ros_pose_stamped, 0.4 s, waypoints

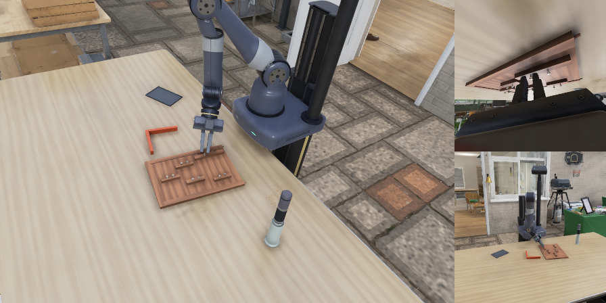R 365 36 798, 42 52 -75, -86 50 -14, 13. Base. Camera 844 817 1641, -44 -59 -68, -84 54 8
pose: {position: {x: 0.3649, y: 0.0365, z: 0.7983}, orientation: {x: -0.488, y: 0.797, z: 0.119, w: 0.335}}
gripper: {position: 0.0128}
base: {forward: 0.0000, left: 0.0000, turn_left: 0.000}

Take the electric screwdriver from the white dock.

pose: {position: {x: 0.3654, y: 0.0390, z: 0.8094}, orientation: {x: -0.495, y: 0.792, z: 0.120, w: 0.338}}
base: {forward: 0.0001, left: -0.0001, turn_left: 0.000}
